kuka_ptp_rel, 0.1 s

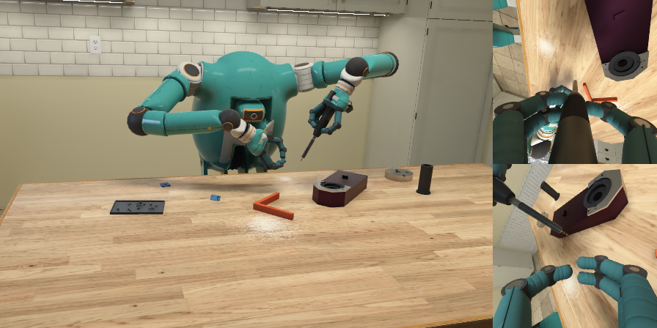R joints 76 54 -50 110 97 -49 111, 469 29 100, 0 81 -59, 60 -47 -64, 5, tips 0 -12 129, 12 11 130, -12 10 131. L joints 115 79 -78 107 -58 66 68, 495 131 203, 0 -50 -87, 95 28 -16, 21, tips 0 20 129, 12 -17 131, -12 -17 131. Torso joints 389. Base. Camera 1914 -505 527, -92 26 -28, 26 97 4

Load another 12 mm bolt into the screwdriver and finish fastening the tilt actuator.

R: PTP_REL {A1 0.20, A2 2.22, A3 0.39, A4 -0.48, A5 1.85, A6 -2.32, A7 1.90}
R: GRIP(10.7)
L: PTP_REL {A1 2.51, A2 -5.30, A3 -1.68, A4 -5.54, A5 -3.06, A6 5.10, A7 1.08}
L: GRIP(6.0)
